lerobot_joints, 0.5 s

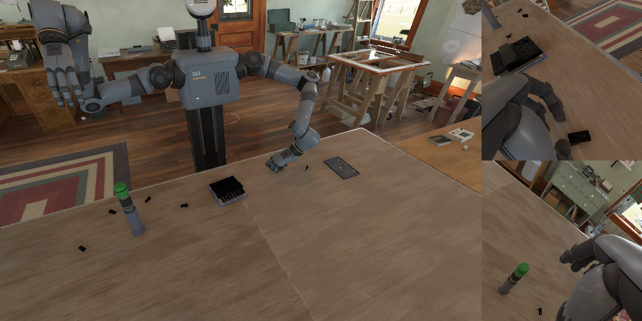R joints 4 76 55 119 89 -114 20, 375 -475 467, 0 0 -100, 100 0 0, 96, tips 17 -13 122, 29 106 123, 6 107 125, -18 107 121. L joints 41 66 -57 104 109 -69 -53, 441 192 20, -29 6 -96, 5 100 5, 10, tips 17 -28 107, 26 -65 109, 6 -44 75, -13 -40 67. Torso joints 617. Base. Camera 1181 -288 722, -74 30 -60, 38 92 -2
{"right_j1.pos": 4.0, "right_j2.pos": 76.1, "right_j3.pos": 55.2, "right_j4.pos": 118.9, "right_j5.pos": 88.8, "right_j6.pos": -114.5, "right_j7.pos": 19.5, "right_grip.pos": 100, "right_thumb_x.pos": 16.8, "right_thumb_y.pos": -12.7, "right_thumb_z.pos": 122.0, "right_index_x.pos": 29.1, "right_index_y.pos": 106.0, "right_index_z.pos": 123.5, "right_middle_x.pos": 5.6, "right_middle_y.pos": 106.9, "right_middle_z.pos": 124.6, "right_ring_x.pos": -18.0, "right_ring_y.pos": 106.8, "right_ring_z.pos": 121.1, "left_j1.pos": 41.2, "left_j2.pos": 66.0, "left_j3.pos": -57.2, "left_j4.pos": 103.9, "left_j5.pos": 109.3, "left_j6.pos": -68.7, "left_j7.pos": -53.3, "left_grip.pos": 11, "left_thumb_x.pos": 17.2, "left_thumb_y.pos": -27.7, "left_thumb_z.pos": 107.3, "left_index_x.pos": 25.6, "left_index_y.pos": -65.0, "left_index_z.pos": 108.7, "left_middle_x.pos": 5.6, "left_middle_y.pos": -43.7, "left_middle_z.pos": 74.7, "left_ring_x.pos": -13.1, "left_ring_y.pos": -40.3, "left_ring_z.pos": 66.6, "t1.pos": 616.8, "forward.pos": 0.0, "left.pos": 0.0, "turn_left.pos": 0.0}

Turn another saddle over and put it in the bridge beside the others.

{"right_j1.pos": 3.8, "right_j2.pos": 75.6, "right_j3.pos": 55.4, "right_j4.pos": 119.3, "right_j5.pos": 88.6, "right_j6.pos": -114.5, "right_j7.pos": 19.5, "right_grip.pos": 100, "right_thumb_x.pos": 16.8, "right_thumb_y.pos": -12.6, "right_thumb_z.pos": 122.0, "right_index_x.pos": 29.1, "right_index_y.pos": 105.9, "right_index_z.pos": 123.5, "right_middle_x.pos": 5.6, "right_middle_y.pos": 106.9, "right_middle_z.pos": 124.6, "right_ring_x.pos": -18.0, "right_ring_y.pos": 106.8, "right_ring_z.pos": 121.1, "left_j1.pos": 46.4, "left_j2.pos": 56.4, "left_j3.pos": -61.0, "left_j4.pos": 88.7, "left_j5.pos": 114.5, "left_j6.pos": -82.0, "left_j7.pos": -50.2, "left_grip.pos": 11, "left_thumb_x.pos": 17.3, "left_thumb_y.pos": -27.5, "left_thumb_z.pos": 107.3, "left_index_x.pos": 25.2, "left_index_y.pos": -65.1, "left_index_z.pos": 108.7, "left_middle_x.pos": 5.6, "left_middle_y.pos": -43.4, "left_middle_z.pos": 75.4, "left_ring_x.pos": -13.3, "left_ring_y.pos": -40.3, "left_ring_z.pos": 66.7, "t1.pos": 619.2, "forward.pos": 0.1, "left.pos": 0.0, "turn_left.pos": 0.0}
